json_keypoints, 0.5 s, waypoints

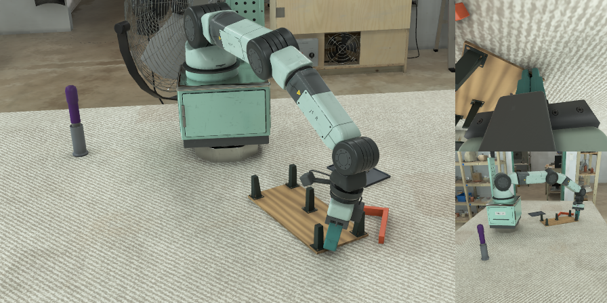R 572 220 22, -7 -19 -98, 95 -31 0, 6. Camera 1819 -7 840, -91 0 -42, 3 100 -4
{"arm": {"points": [580.4, 243.0, 139.6, 559.9, 223.8, 22.2, 584.6, 215.7, 22.1]}}

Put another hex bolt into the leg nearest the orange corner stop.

{"arm": {"points": [580.3, 243.0, 139.9, 557.5, 224.6, 22.6, 587.0, 215.0, 22.4]}}
